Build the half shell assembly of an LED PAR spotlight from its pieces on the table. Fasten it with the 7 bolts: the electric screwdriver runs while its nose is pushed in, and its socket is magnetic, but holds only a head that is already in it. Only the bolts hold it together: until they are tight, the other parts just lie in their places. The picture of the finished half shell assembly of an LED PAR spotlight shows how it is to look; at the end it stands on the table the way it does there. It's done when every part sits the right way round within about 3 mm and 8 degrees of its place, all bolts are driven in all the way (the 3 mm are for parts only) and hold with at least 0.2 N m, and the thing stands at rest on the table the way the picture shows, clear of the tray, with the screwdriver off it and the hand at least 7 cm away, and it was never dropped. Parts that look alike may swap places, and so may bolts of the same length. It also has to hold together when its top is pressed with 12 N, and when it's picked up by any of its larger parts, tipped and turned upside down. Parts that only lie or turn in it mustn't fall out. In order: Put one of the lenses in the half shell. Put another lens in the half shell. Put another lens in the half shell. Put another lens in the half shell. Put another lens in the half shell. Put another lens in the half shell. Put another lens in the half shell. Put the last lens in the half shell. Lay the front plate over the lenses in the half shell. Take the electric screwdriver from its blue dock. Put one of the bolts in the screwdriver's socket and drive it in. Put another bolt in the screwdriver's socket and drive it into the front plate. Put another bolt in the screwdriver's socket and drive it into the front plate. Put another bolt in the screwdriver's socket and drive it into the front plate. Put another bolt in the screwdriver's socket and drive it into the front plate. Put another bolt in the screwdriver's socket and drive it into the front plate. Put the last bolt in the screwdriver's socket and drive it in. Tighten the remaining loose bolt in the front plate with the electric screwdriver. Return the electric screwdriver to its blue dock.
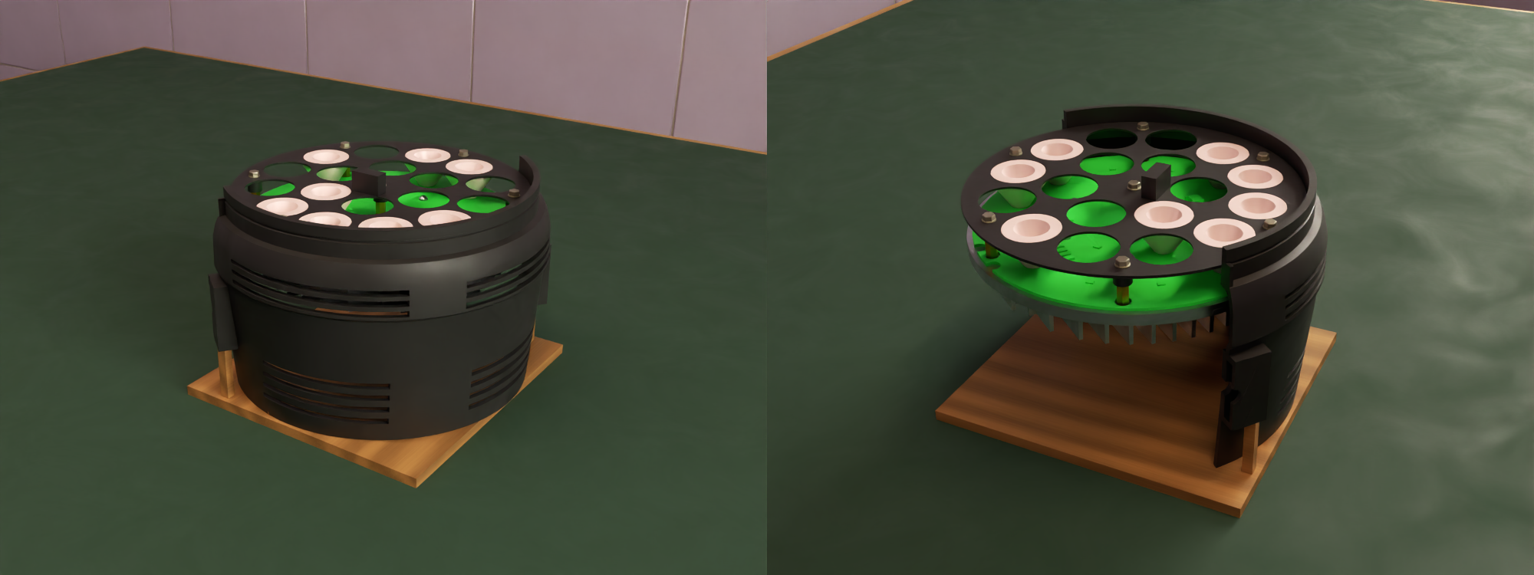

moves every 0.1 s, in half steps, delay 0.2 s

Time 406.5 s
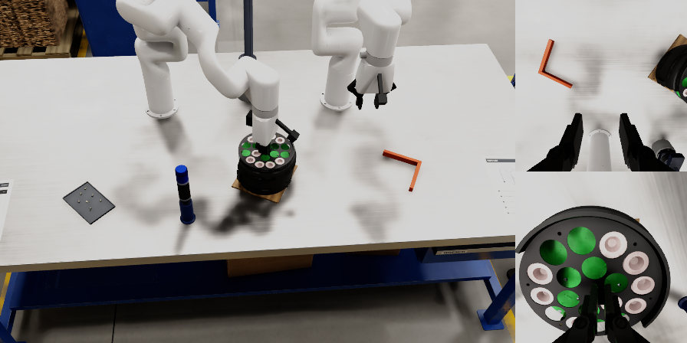C549 R511799530501600499460499408007e428699586 L587759540500600499400500492044e580695647

R498500500
R498500502
R500500502500498500500
R500500502500496500500
R502500502500494500500
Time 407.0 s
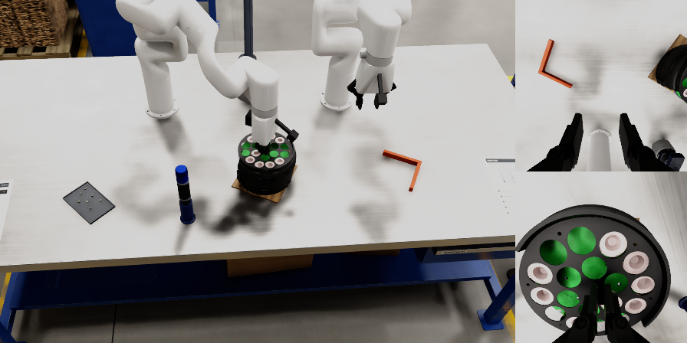C549 R511799530501600499459500409007e428698586 L587759540500600499400500492044e580695647

R504500500
R504502498500498500500
hold
R500500498
R500500498500504498500
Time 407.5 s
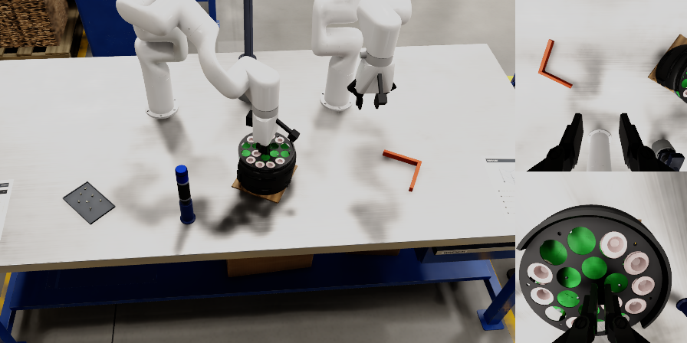C549 R511799530500600499462500407007e428699585 L587759540500600499400500492044e580695647

R500502498
R500502500
hold
hold
hold
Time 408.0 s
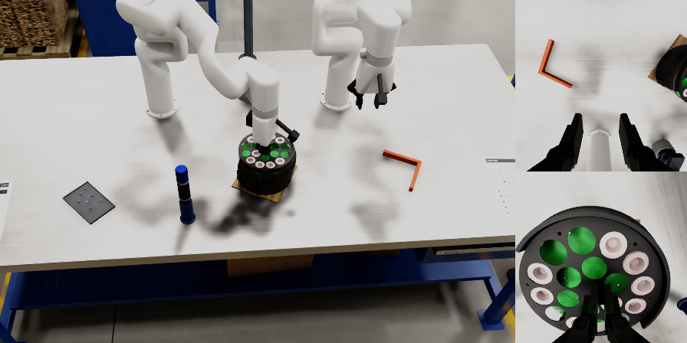C549 R511799530501600499461500408007e428699585 L587759540500600499400500492044e580695647

hold
hold
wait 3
R500500500500498500500
R500500498500496500500
hold
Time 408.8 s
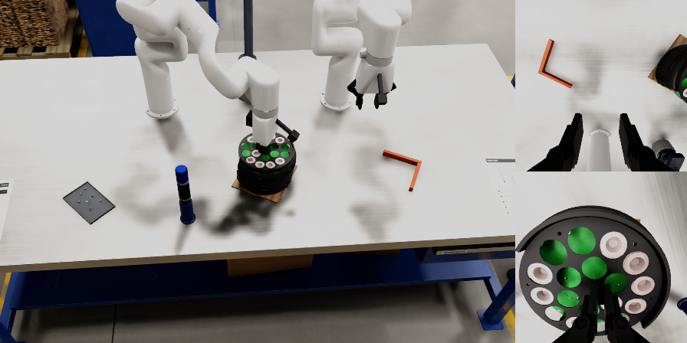C549 R511799530500600499461500408007e428699585 L587759540500600499400500492044e580695647

R500500500500496498500
R500500500498496498500
R500500500498496500500
hold
hold
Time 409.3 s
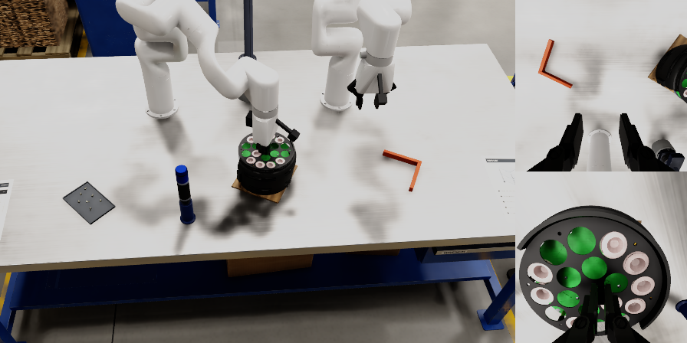C549 R511799530501600499464499407007e428699586 L587759540500600499400500492044e580695647

R500500500500502500500
R500500500500504500500
R500500500500506500500
R500500500500506500500
R500500500500506500500
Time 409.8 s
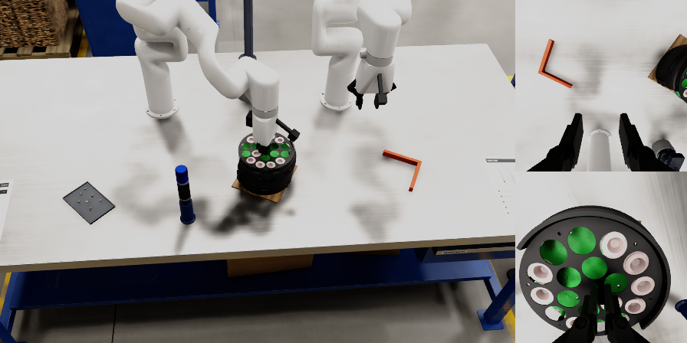C549 R511799530501600499462500407007e428699586 L587759540500600499400500492044e580695647

R500500500500506500500
R500500500500506500500
R500500500500506500500
hold
R500500500500500500500
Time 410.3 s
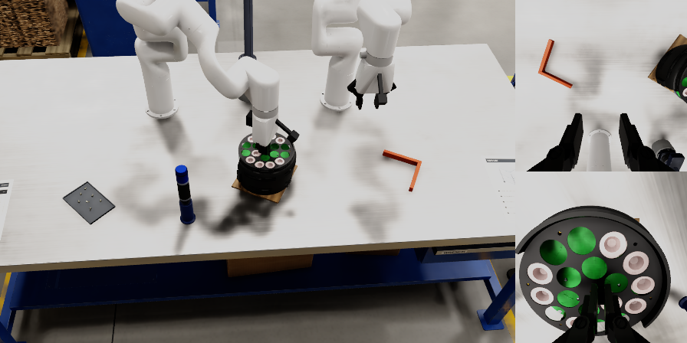C549 R511799530500600499458500409007e429699586 L587759540500600499400500492044e580695647

R500500500500498500500
R500500500500494500500
R500500500500494500500
R502500500500494500500
R500498500500494500500
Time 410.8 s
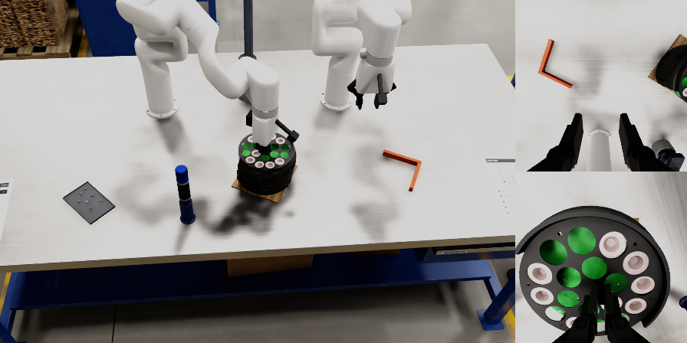C549 R511799530500600499459499409007e429699586 L587759540500600499400500492044e580695647

hold
R498498502500498500500
hold
R500498502500502500500
R500500504500504500500
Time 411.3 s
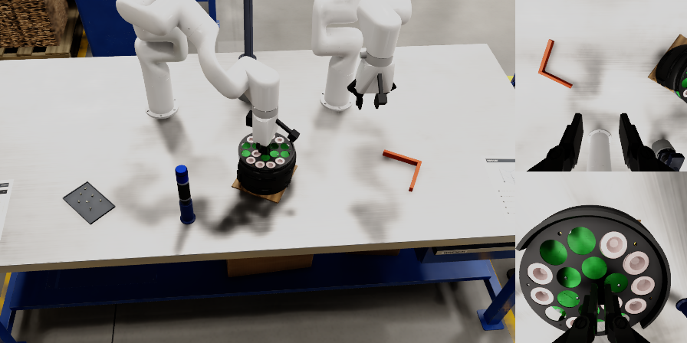C549 R511799530501600499462499407007e428699586 L587759540500600499400500492044e580695647

R500498504500504500500
R502498502500504500500
R502500500
R502500496
R502500496500498498500
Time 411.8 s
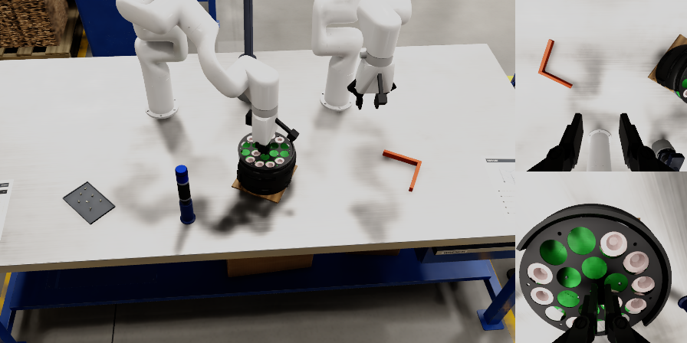C549 R511799530500600499459499409007e429698586 L587759540500600499400500492044e580695647

R500500496
R498500500500500500500
R498500500500502500500
R498500502
hold
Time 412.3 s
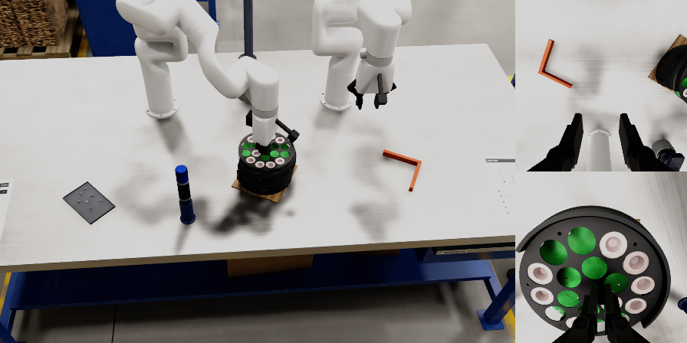C549 R511799530500600499460500408007e428699586 L587759540500600499400500492044e580695647

R500500502500498500500
R500500502500496500500
R502500500500494500500
hold
R502500498500498500500
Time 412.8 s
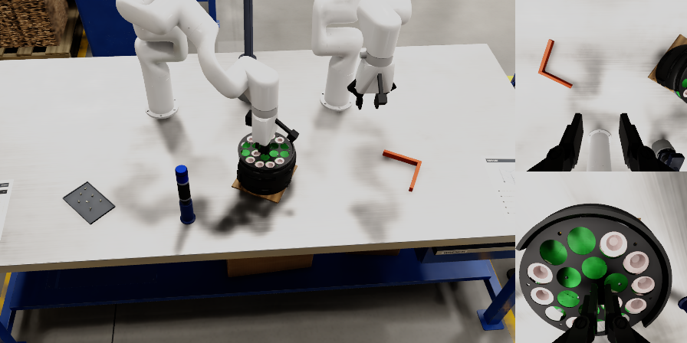C549 R511799530501600499461500408007e428698586 L587759540500600499400500492044e580695647

R502500496
R500500496498502500500
R500500498498504500500
hold
hold
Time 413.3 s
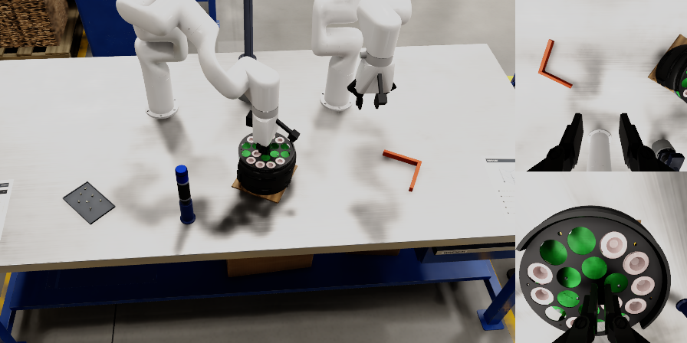C549 R511799530501600499461499408007e429699586 L587759540500600499400500492044e580695647

R500500500500500500500
hold
hold
hold
hold
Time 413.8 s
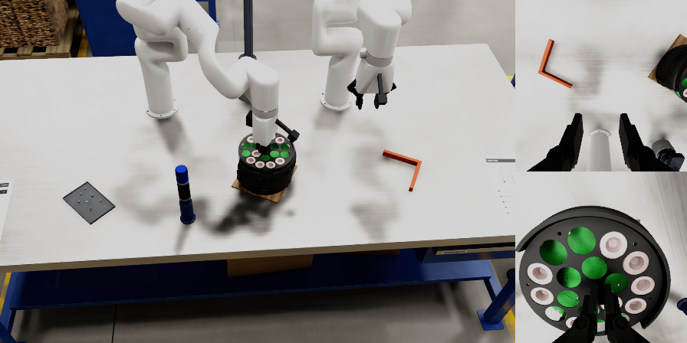C549 R511799530501600499461500408007e428699586 L587759540500600499400500492044e580695647

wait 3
R498500500
hold
R498500502
hold
R500500502
R500500502
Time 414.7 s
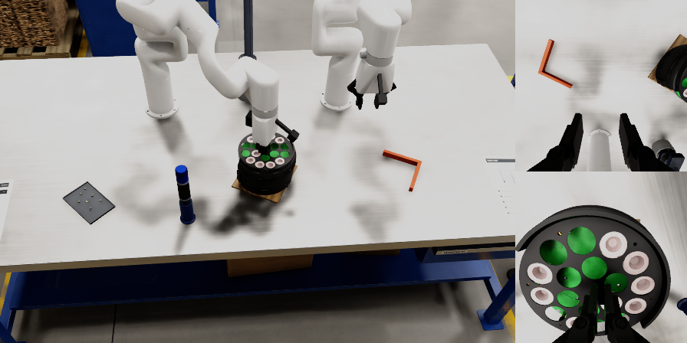C549 R511799530501600499461500408007e428698586 L587759540500600499400500492044e580695647

R500500504
R498500504
hold
hold
hold
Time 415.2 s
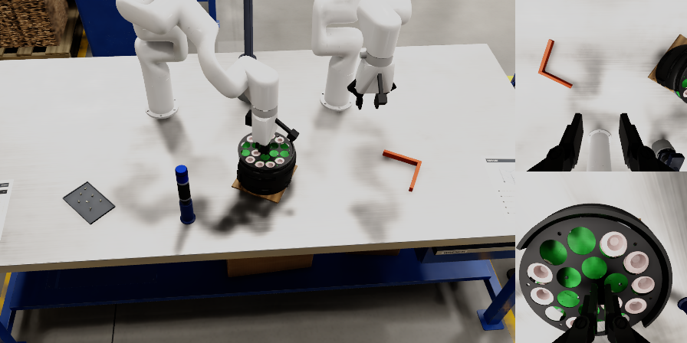C549 R511799530501600499461499408007e428698587 L587759540500600499400500492044e580695647

hold
R500502500
hold
R502502498
hold
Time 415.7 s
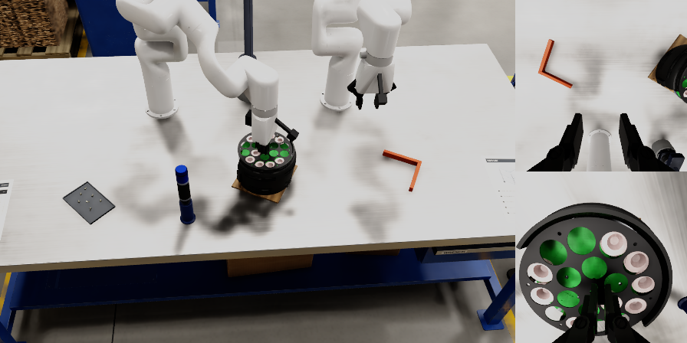C549 R511799530501600499461499408007e428698586 L587759540500600499400500492044e580695647

R502502496
hold
R500502496500502500500
R498500498500504500500
R496500500500504500500
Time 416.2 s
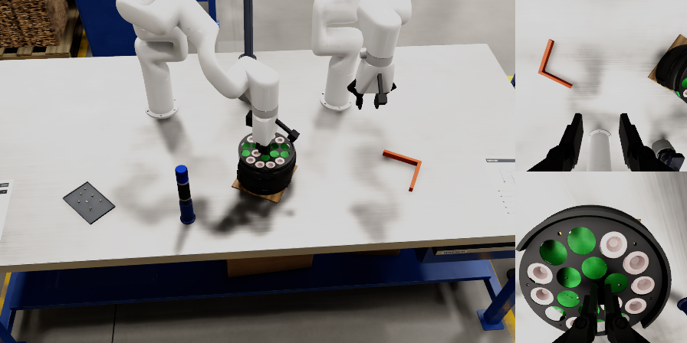C549 R511799530501600499461500408007e429699586 L587759540500600499400500492044e580695647

hold
R498500502500500500500
R500500502500496500500
R502500502500494500500
R502502500500494500500
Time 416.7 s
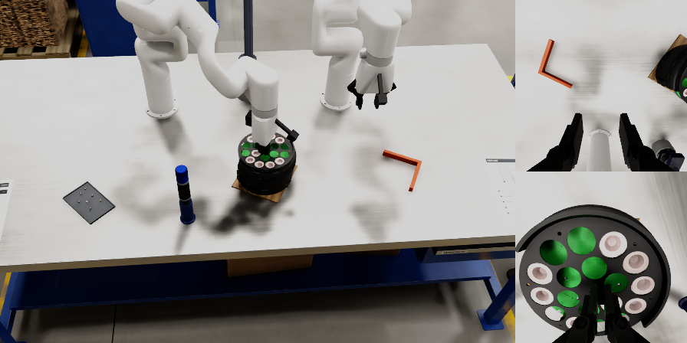C549 R511799530501600499460499409007e428698586 L587759540500600499400500492044e580695647

R502500500
R502500498
R500500498500502500500
R500500498
hold
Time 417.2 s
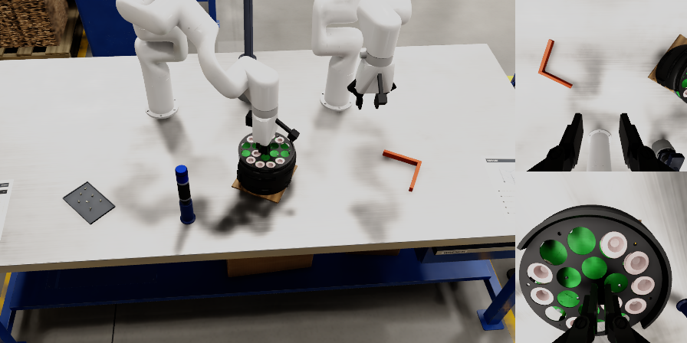C549 R511799530501600499462499407007e428699586 L587759540500600499400500492044e580695647

R500500498500498500500
R498500500
hold
R498500502
R498500502500504500500
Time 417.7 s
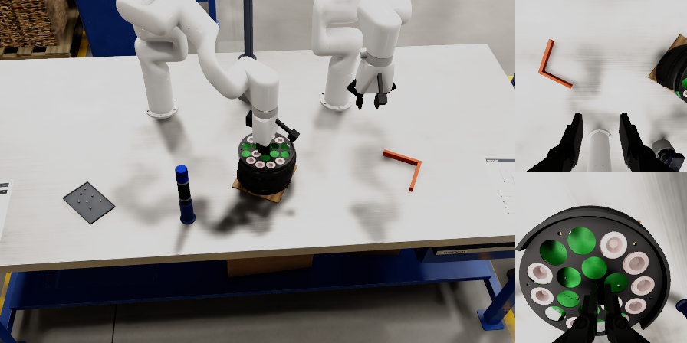C549 R511799530501600499462500407007e428698586 L587759540500600499400500492044e580695647

R500500502500506500500
R502500500500506500500
hold
hold
R502500498500498500500
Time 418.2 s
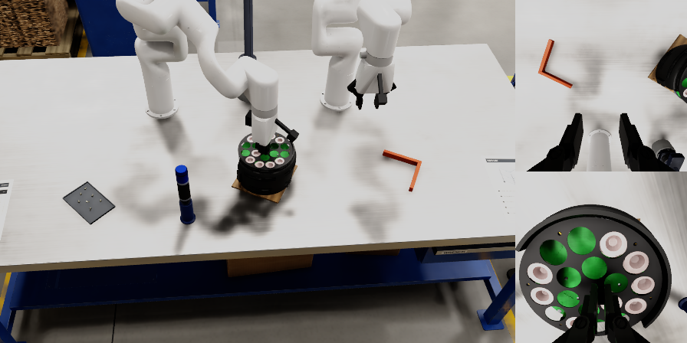C549 R511799530501600499459499409007e428698586 L587759540500600499400500492044e580695647

R502500498500496500500
R500500498
hold
hold
hold
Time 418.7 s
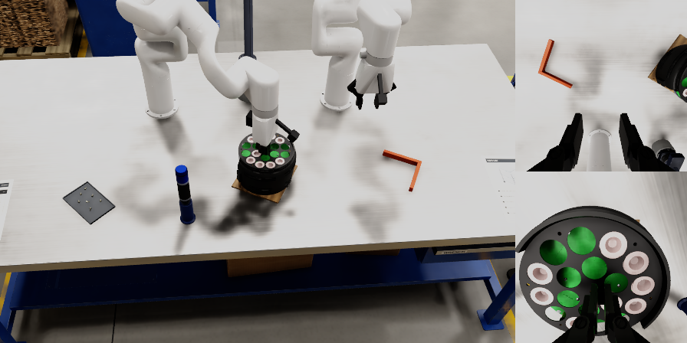C549 R511799530501600499460499408007e429699586 L587759540500600499400500492044e580695647

hold
hold
hold
hold
hold
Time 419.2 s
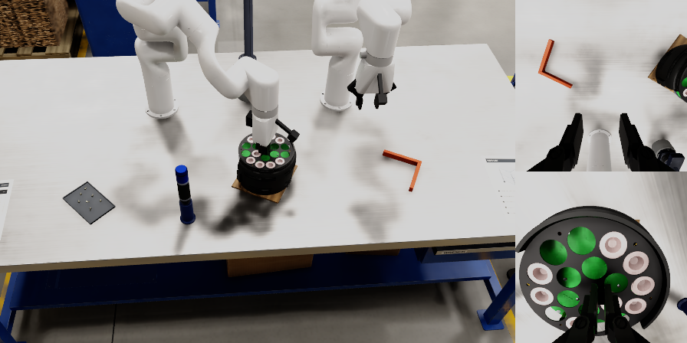C549 R511799530501600499460499408007e429699586 L587759540500600499400500492044e580695647

hold
R500502500
R500502500500502500500
R500502500500504500500
R500502500500506500500
hold
R500500502500504500500
hold
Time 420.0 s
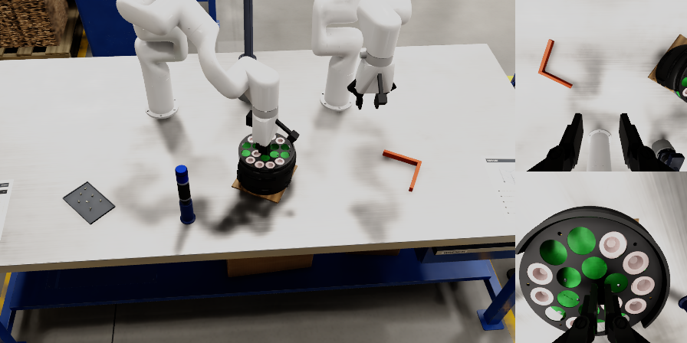C549 R511799530501600499458499409007e429699586 L587759540500600499400500492044e580695647

hold
R500500500500498500500
R500500500500496500500
R500500500500494500500
R500500500500494500500
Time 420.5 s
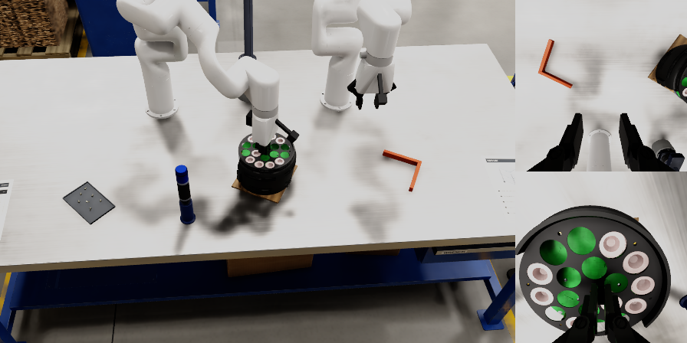C549 R511799530500600499458499409007e429699586 L587759540500600499400500492044e580695647

R502500500500494500500
R502500498500494500500
R502500500500494500500
R500500500500494500500
hold
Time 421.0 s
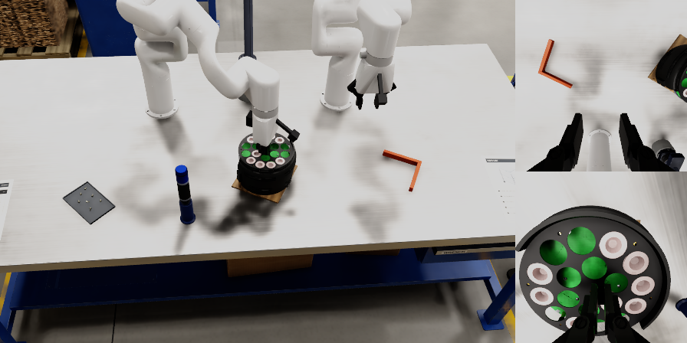C549 R511799530500600499463499407007e429699586 L587759540500600499400500492044e580695647

R500502500
R500502500500500500500
R500502500500504500500
R500502500500506500500
R500502500500506500500
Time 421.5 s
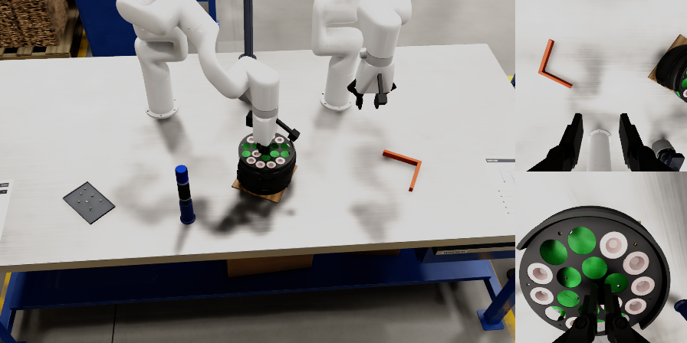C549 R511799530501600499463499407007e429699586 L587759540500600499400500492044e580695647

R498500500500506500500
R496500502
hold
R498500502
hold
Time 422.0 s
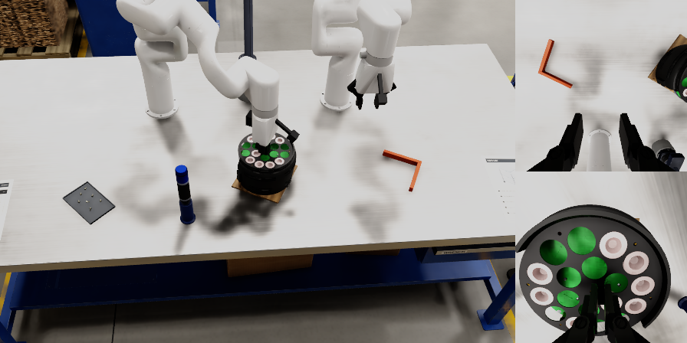C549 R511799530501600499459499409007e429698586 L587759540500600499400500492044e580695647

R500500502500496500500
R502502502500494500500
R502502500500494500500
R502500498
hold
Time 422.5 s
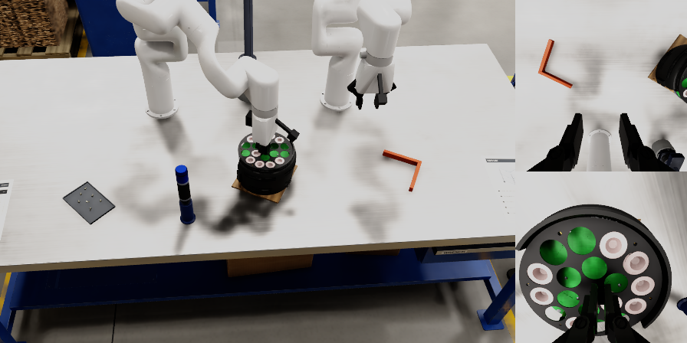C549 R511799530501600499462499408007e429698586 L587759540500600499400500492044e580695647

R500500498500502500500
R500502496
hold
R498502500500498500500
hold
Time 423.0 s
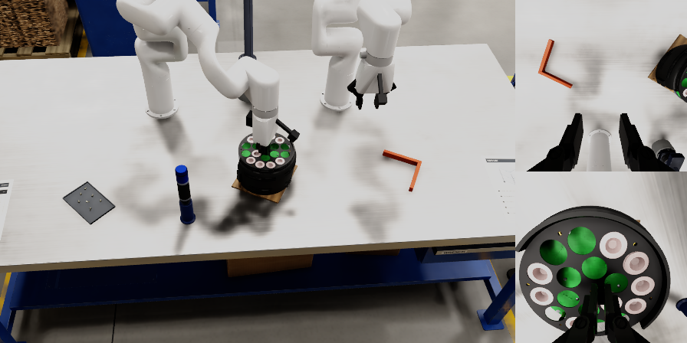C549 R511799530501600499462499408007e429699586 L587759540500600499400500492044e580695647

R498502502
R498502502500502500500
R498502504500504500500
R500502502500506500500
hold
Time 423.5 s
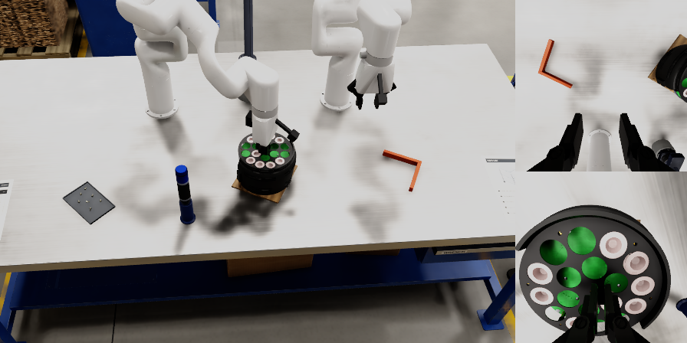C549 R511799530501600499461499408007e429698586 L587759540500600499400500492044e580695647

hold
R502502498
hold
R500502498500498500500
hold
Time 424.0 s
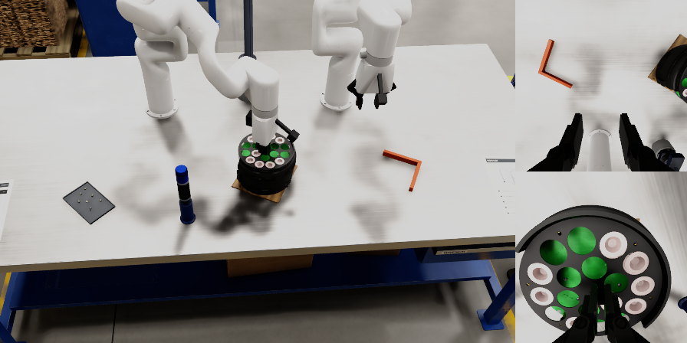C549 R511799530501600499459499409007e429699586 L587759540500600499400500492044e580695647

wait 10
R500500500
R500500502
hold
R500500504
hold
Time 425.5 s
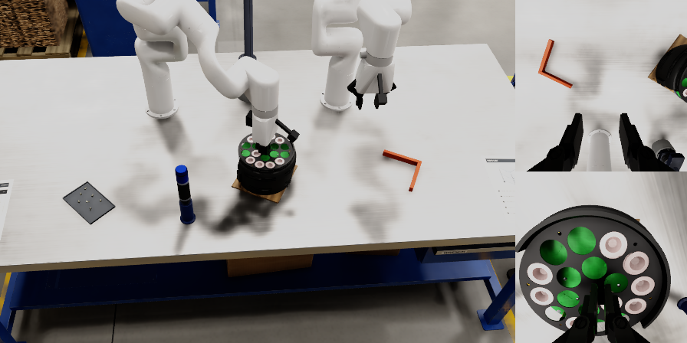C549 R511799530501600499460499408007e429698586 L587759540500600499400500492044e580695647

R500500504
hold
hold
hold
hold
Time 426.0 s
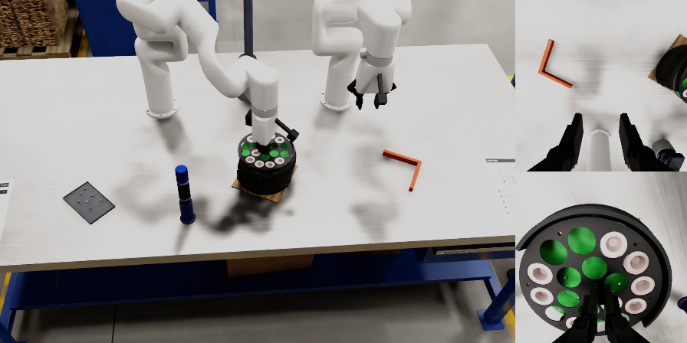C549 R511799530501600498460499408007e429698587 L587759540500600499400500492044e580695647

hold
R500500500
hold
R502500498
hold
R502500496
R500498496500498500500
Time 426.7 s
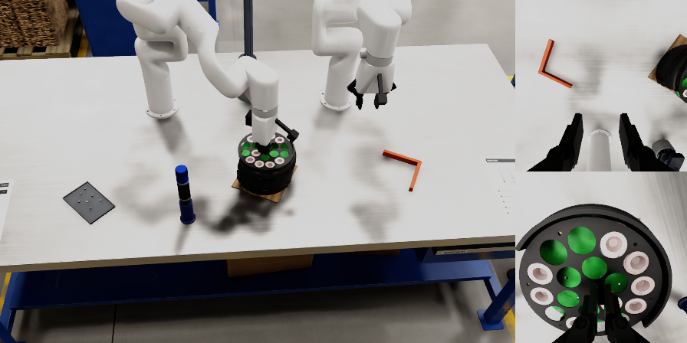C549 R511799530501600499460499408007e429698586 L587759540500600499400500492044e580695647

R500498496500496500500
R500498500500496500500
hold
R498498502
R498500504500502500500
